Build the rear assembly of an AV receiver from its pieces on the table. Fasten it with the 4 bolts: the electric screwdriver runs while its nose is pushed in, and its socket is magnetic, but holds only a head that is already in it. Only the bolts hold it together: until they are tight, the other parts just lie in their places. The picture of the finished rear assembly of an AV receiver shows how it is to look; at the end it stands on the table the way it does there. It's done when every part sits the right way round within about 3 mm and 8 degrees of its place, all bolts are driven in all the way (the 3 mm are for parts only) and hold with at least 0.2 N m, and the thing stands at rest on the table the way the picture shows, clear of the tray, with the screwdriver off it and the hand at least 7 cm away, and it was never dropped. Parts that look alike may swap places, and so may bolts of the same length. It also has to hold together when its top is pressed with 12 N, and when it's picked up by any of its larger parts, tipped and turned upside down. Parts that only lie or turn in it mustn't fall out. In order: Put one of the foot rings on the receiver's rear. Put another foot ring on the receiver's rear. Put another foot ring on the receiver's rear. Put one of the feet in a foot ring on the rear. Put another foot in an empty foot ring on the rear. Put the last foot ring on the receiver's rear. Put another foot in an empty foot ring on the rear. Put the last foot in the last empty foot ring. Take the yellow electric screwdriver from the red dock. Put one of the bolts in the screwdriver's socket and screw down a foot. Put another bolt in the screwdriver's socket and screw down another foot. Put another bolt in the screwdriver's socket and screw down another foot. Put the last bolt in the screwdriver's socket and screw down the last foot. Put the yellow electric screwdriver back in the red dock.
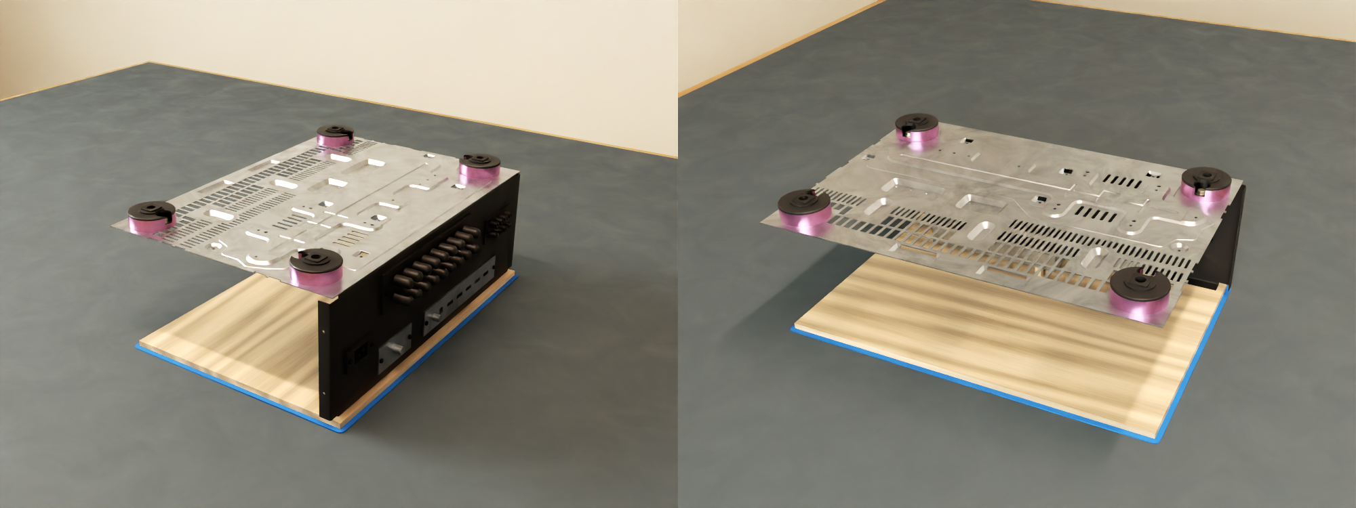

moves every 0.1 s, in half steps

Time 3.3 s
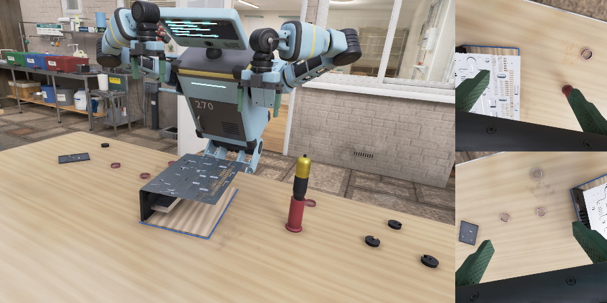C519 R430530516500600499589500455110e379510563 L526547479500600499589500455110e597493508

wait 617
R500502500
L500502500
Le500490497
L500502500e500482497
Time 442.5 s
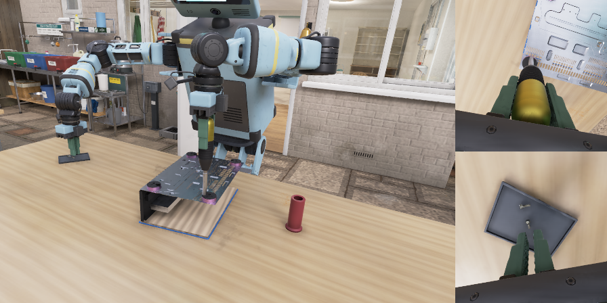C519 R348611530500600500536500593009e357514595 L489554416500600499524501597036e559500449

hold
hold
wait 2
Le497608494
Re499498499 L500514500
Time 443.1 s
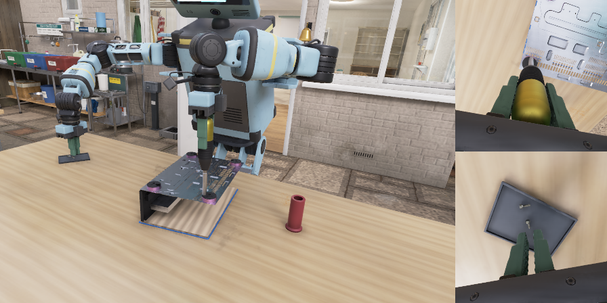C519 R348611531500600500536500593009e357514595 L488554417502600498525502597036e558505449

L504506499
L506496497
L501488499
L500478500
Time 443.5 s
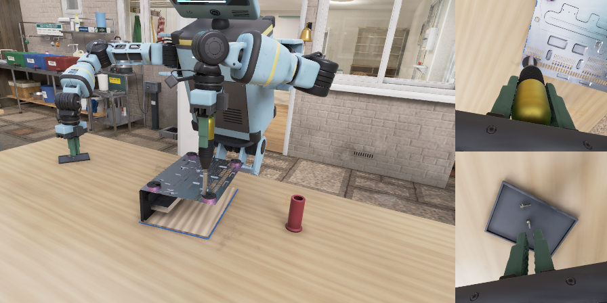C519 R348611530500600500536500593009e356514595 L489553416500600499524501597036e558512449

L500460500
L501452501
L500462503
L499470501e497478500
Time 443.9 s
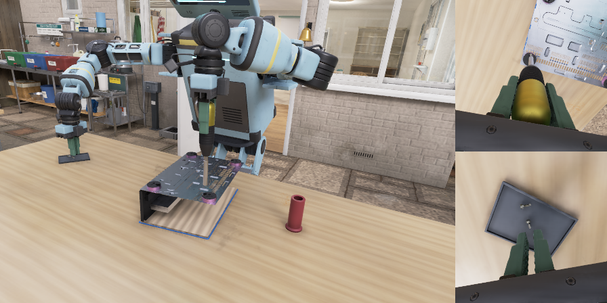C519 R348611530500600500536500593009e356514595 L489544417500600499524501597036e557508449

L500482500
hold
hold
hold
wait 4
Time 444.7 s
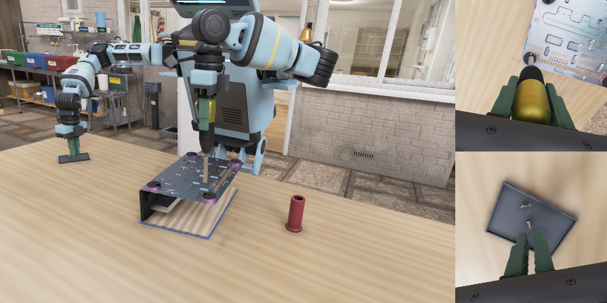C519 R348611530500600500536500593009e356514595 L489543417500600499524501597036e557506448

hold
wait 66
R499504501500502500500
R496510501500506500500
R496512501500506500500
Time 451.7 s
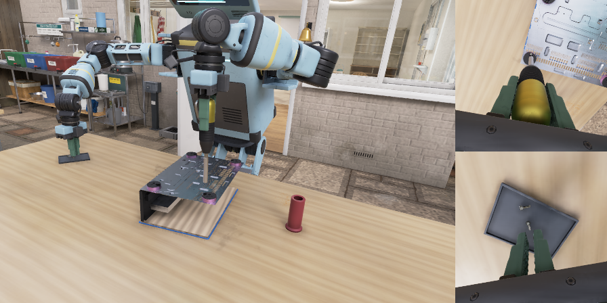C519 R347612531500600500538500593009e356514594 L489543417500600499524501597036e557507448

R497510500500504500500
R497510500
R500512500
R500510500e501512501
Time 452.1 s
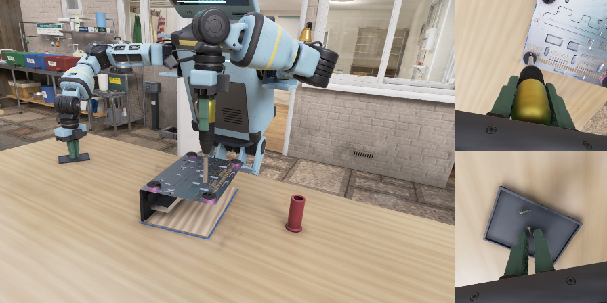C519 R347615530500600500540500592009e356515593 L489543417500600499524501597036e557507448

R500508500
R501506501
hold
R500504500
R500504500500500500491
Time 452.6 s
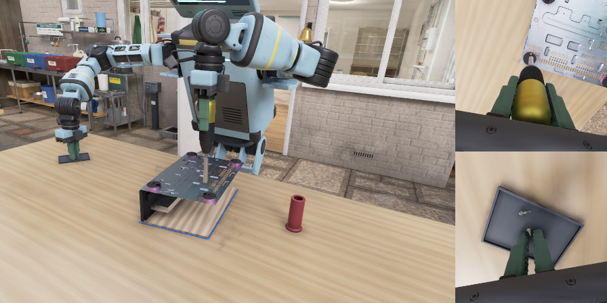C519 R347616530500600500540500592010e357517593 L489543417500600499524501597036e557506449

hold
hold
R499500501
hold
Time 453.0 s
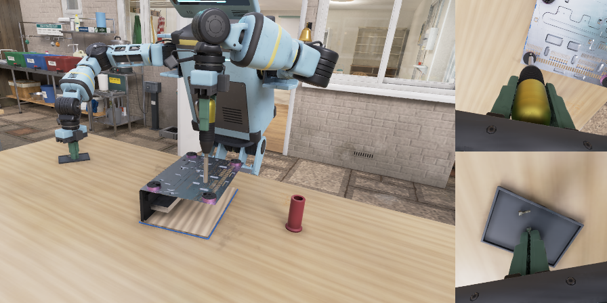C519 R347616531500600500540500592002e357517594 L489543417500600499524501597036e557506449

hold
hold
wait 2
R500500500500500500515
R500500500500500500508
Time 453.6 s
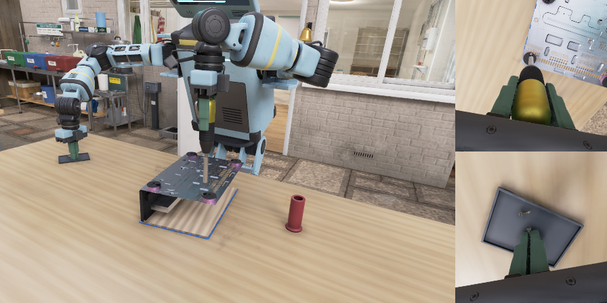C519 R347616531500600500540500592002e357517594 L489543417500600499524501597036e557506449

hold
hold
hold
R500492500
R500482500
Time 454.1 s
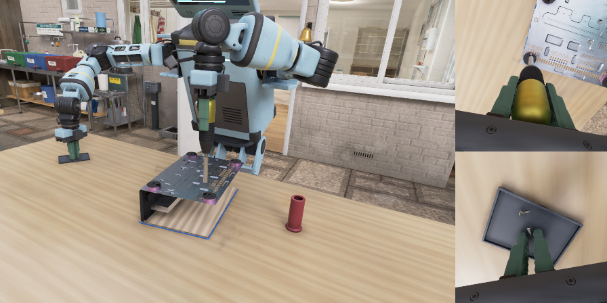C519 R347615531500600500540500592009e357517594 L489543417500600499524501597036e557506449

R500478500
R501480501
R500488500
hold
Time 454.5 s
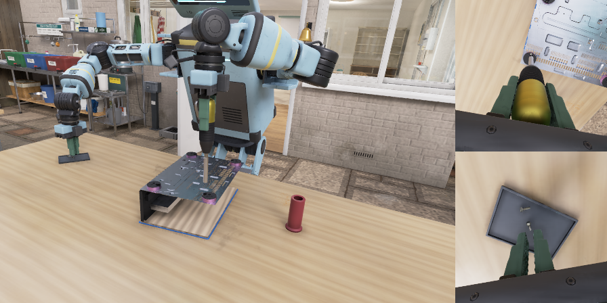C519 R347611531500600500540500592009e357515596 L489543417500600499524501597036e557506449

hold
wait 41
R500502500
R501506501
R500510503
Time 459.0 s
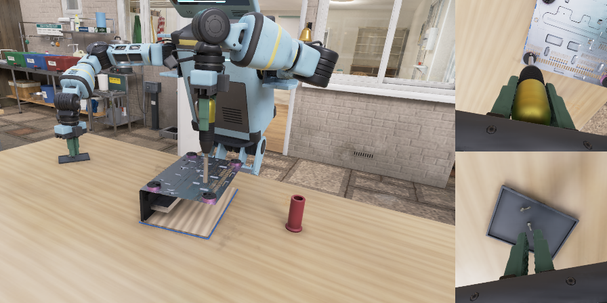C519 R347612530500600500540500592009e357516595 L489543417500600499524501597036e557506449

R499512501
R499512501
R500510500
R500508500
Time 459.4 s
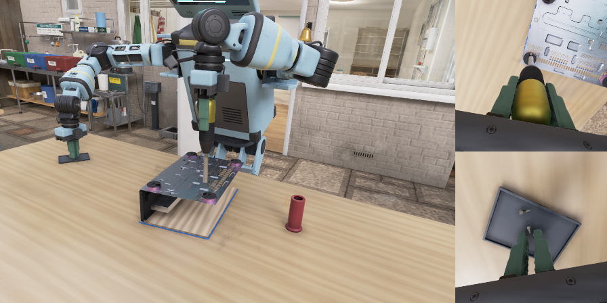C519 R347614531500600500540500592009e357516594 L489543417500600499524501597036e557506449

R500506500
R500506500
R500506500
hold
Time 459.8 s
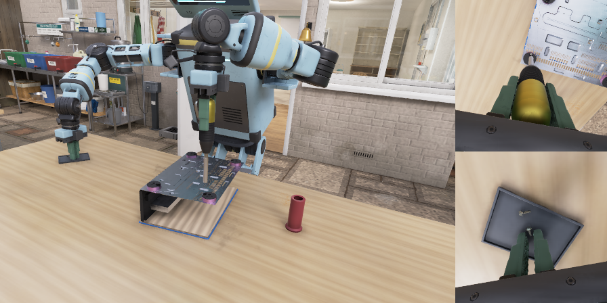C519 R347616531500600500540500592009e357517594 L489543417500600499524501597036e557506449

hold
R500500500500500500491
hold
hold
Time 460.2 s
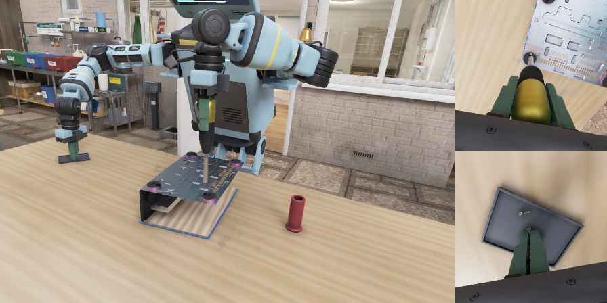C519 R347616531500600500540500592002e357517594 L489543417500600499524501597036e557506449

hold
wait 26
R500498500
R500488500500498500500 L499496501
R501476499499494499500 L496494504
